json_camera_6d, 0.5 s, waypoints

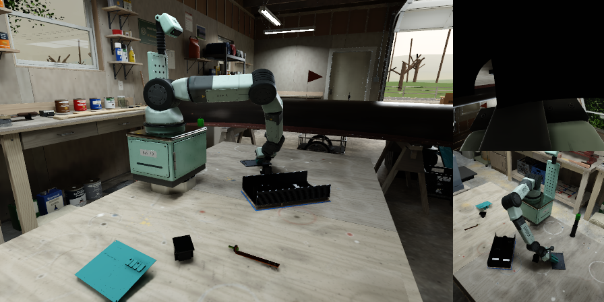R 178 50 1342, -22 41 89, -96 6 -26, 11. Camera 418, 1 -97 -26
{"arm": {"position": [0.178, 0.050, 1.342], "rotation": [0.162, 0.910, -0.383, -0.963, 0.061, -0.263], "gripper": 0.011}}

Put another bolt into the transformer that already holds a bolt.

{"arm": {"position": [0.178, 0.049, 1.341], "rotation": [0.162, 0.910, -0.383, -0.963, 0.061, -0.263], "gripper": 0.000}}
